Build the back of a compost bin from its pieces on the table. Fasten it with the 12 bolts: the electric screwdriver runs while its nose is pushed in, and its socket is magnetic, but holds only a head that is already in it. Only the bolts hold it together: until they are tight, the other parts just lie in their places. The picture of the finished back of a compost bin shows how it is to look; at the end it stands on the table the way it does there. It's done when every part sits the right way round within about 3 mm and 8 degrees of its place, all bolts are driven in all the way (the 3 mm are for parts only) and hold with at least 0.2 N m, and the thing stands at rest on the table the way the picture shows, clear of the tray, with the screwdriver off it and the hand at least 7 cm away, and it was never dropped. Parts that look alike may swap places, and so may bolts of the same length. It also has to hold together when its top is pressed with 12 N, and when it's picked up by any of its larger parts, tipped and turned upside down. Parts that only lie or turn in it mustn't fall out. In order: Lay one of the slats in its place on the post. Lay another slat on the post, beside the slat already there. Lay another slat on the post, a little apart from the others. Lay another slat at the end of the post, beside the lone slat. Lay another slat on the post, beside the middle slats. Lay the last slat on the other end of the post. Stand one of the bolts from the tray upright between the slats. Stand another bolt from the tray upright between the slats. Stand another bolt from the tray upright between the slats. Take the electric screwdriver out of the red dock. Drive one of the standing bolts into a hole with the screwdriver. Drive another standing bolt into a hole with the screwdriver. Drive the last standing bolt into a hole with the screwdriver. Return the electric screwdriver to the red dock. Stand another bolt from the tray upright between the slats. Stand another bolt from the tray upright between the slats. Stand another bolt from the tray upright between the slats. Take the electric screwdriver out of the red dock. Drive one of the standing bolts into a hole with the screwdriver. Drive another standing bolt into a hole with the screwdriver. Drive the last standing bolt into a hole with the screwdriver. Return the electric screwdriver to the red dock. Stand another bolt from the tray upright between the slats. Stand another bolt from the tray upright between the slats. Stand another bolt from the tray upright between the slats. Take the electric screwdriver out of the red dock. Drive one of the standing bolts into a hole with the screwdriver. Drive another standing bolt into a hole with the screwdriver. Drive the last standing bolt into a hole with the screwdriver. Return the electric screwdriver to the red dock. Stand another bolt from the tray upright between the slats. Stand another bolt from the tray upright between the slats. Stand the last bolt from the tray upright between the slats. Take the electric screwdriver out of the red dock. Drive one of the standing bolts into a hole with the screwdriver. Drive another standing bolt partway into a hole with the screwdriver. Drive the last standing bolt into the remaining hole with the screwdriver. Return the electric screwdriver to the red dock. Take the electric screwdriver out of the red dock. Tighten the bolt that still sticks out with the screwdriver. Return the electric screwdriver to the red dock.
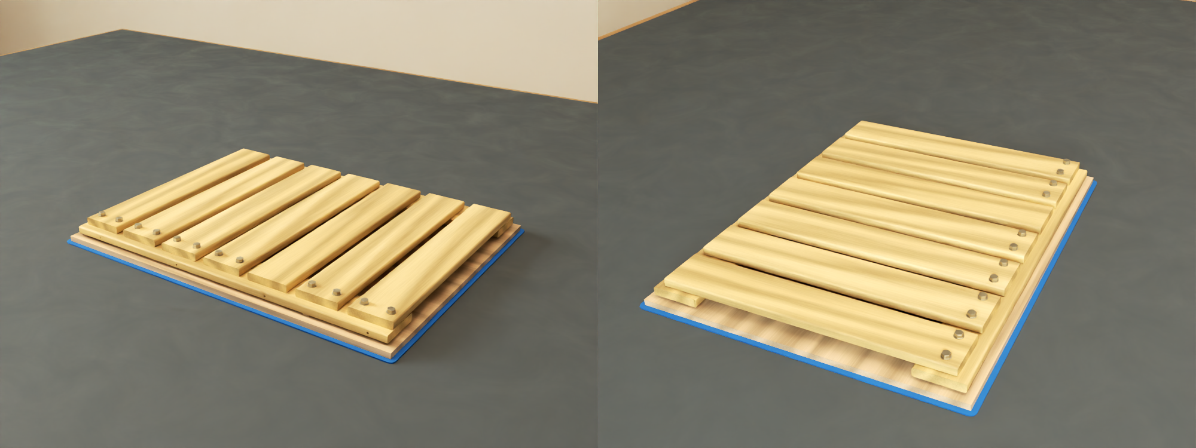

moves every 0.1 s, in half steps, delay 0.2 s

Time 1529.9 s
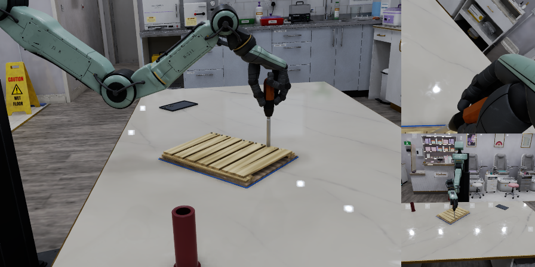C519 R542570532503600497596498528019t517536648i530572649m507576649r486552568e440557529

R500512500t507539483i497480492
Rt505539484m500480491
Rt504539484
Rm500481491
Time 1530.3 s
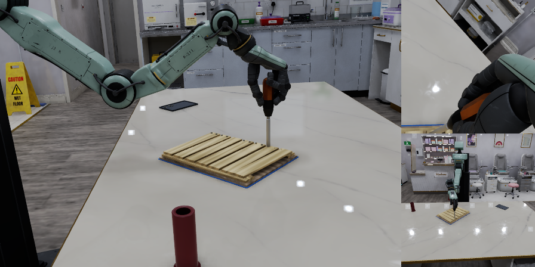C519 R542571532503600497596498528019t522536648i530573649m508575649r486552568e440557529

Rt503539484
hold
hold
hold
hold
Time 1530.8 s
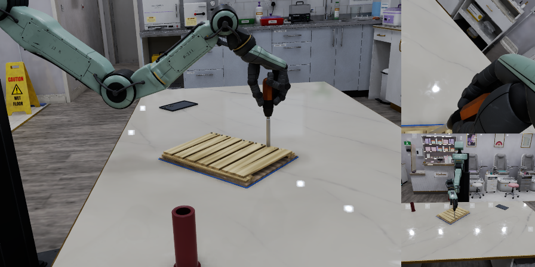C519 R542571532503600497596498527020t522536648i530573649m509575649r486552568e440557529

Rt502539483
hold
hold
hold
Rt503539484i497480492
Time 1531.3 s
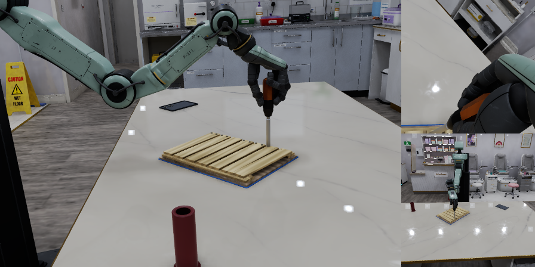C519 R542571532503600497596498527020t521536648i530573649m509576649r486552568e440557529

hold
hold
hold
Rt503539484
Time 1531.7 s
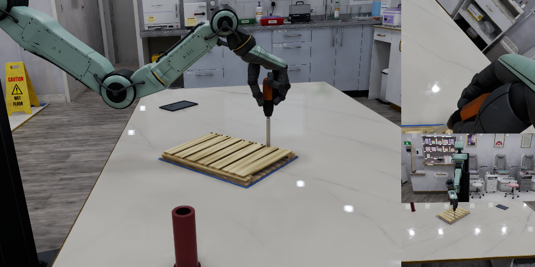C519 R542571532503600497596498527019t521536648i531573649m509576649r486552568e440557529

hold
hold
hold
hold
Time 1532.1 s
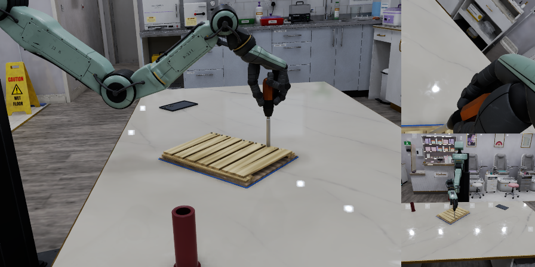C519 R542571532503600497596498527019t520536648i531573649m509576649r486552568e440557529

hold
hold
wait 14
Rt503539484
hold
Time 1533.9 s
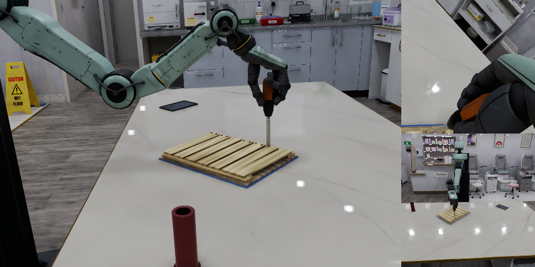C519 R542571532503600497596498527019t520536648i531573649m509576649r486552568e440557529

hold
hold
hold
hold
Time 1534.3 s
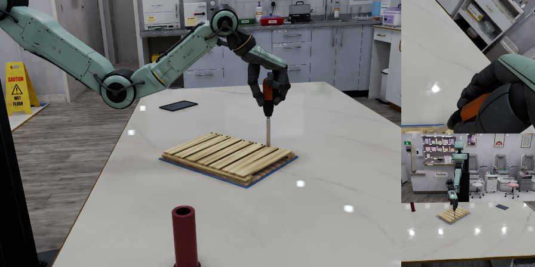C519 R542571532503600497596498527019t520536648i531572649m509576649r486552568e440557529

hold
hold
hold
hold
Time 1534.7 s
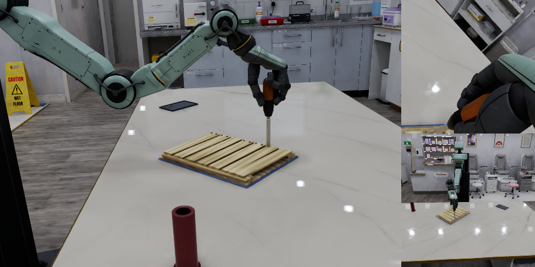C519 R542571532503600497596498527019t519536648i531572649m509576649r486552568e440557529

hold
Rt505539484
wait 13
Rt506539484
hold
R500508500
R500498500
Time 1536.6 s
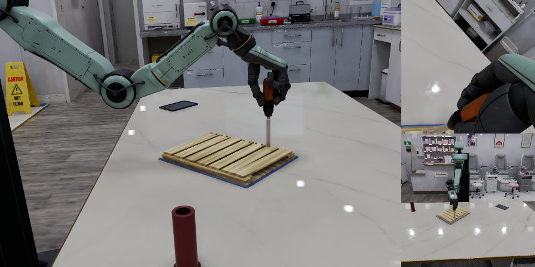C519 R542571532503600497596498527019t519536648i531572649m509576649r486552568e440557529

R500486500
R499476498
R499464498
R498462501
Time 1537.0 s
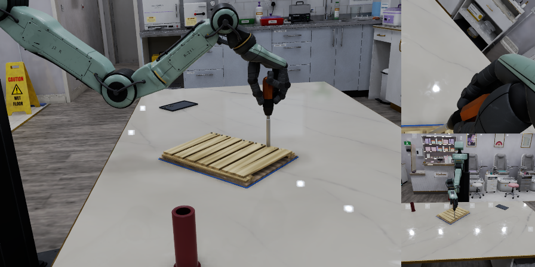C519 R542569532502600497596499527020t520536648i531572649m509576649r486552568e441556529

R498466501
R499466498
R497464490i496481493
R486466468500502500500
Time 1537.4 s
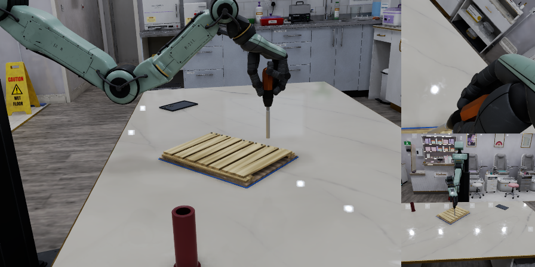C519 R542561532502600497596499527020t521536648i531572649m509576649r486552568e443553529

R476470445500504500500
R467480427501506502500
R463484415501506502500t503539483
R461486409500506500500
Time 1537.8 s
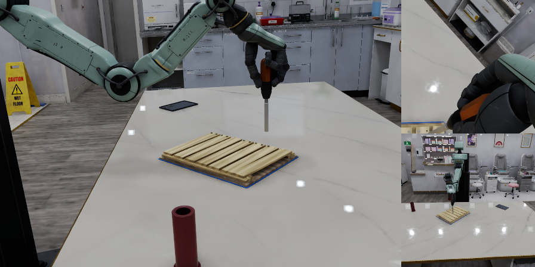C519 R538555524502600497597498525020t521536648i531573649m509576650r486552567e443552523

R461484409500506500500
R459484410501506502500
R462482411500506503500
R464482409498506501500
